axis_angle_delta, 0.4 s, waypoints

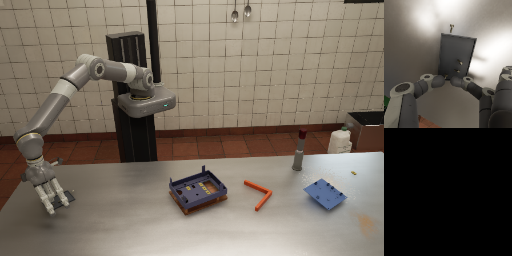R 411 -612 30, 4 1 -100, 97 24 4, 10, tips 0 -18 158, 30 122 159, 0 15 160, -30 125 157. Base. Camera 1587 -640 883, -75 47 -47, 54 84 -2

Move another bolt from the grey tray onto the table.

position: 1.6 2.6 0.5; rotation: 0.07 -0.12 0.99 18.2; gripper: 1.0; thumb: 0.0 0.0 0.1; index: 0.0 0.3 -0.3; middle: 0.0 -0.1 0.0; ring: 0.0 0.0 0.0
base: 0.0 0.0 0.0
